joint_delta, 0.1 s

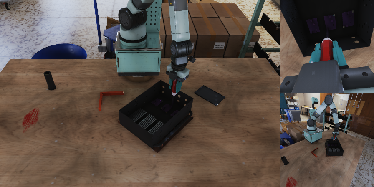R joints -42 33 -12 123 14 25 63, 334 179 164, 0 -1 -100, -69 -73 1, 27. Camera 1176 1 897, -74 1 -67, 1 100 0

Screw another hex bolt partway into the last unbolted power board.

R499496499502500500501473
